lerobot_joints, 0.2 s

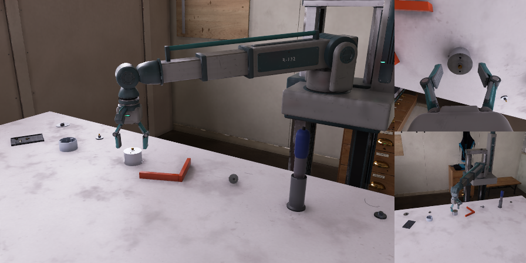R joints 42 86 132 106 0 -86 -70, 565 -466 60, 0 0 -100, 46 -89 -1, 76. Torso joints 605. Base. Camera 1396 339 515, -78 -52 -34, -55 83 0
{"j1.pos": 42.1, "j2.pos": 86.1, "j3.pos": 132.1, "j4.pos": 105.6, "j5.pos": -0.2, "j6.pos": -86.3, "j7.pos": -69.7, "grip.pos": 79, "t1.pos": 605.0, "forward.pos": 0.0, "left.pos": 0.0, "turn_left.pos": 0.0}

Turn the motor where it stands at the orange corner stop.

{"j1.pos": 42.1, "j2.pos": 84.7, "j3.pos": 132.7, "j4.pos": 106.3, "j5.pos": -0.3, "j6.pos": -84.8, "j7.pos": -69.7, "grip.pos": 79, "t1.pos": 605.0, "forward.pos": 0.0, "left.pos": 0.0, "turn_left.pos": 0.0}
